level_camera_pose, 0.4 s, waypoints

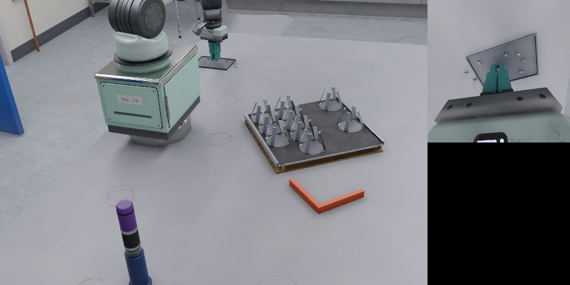R -50 779 1889, 0 100 0, -85 0 53, 6. Camera 812, -4 52 85, 100 7 0
R487695722500600500415500553006

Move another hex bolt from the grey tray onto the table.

R492695718500600500444500583000
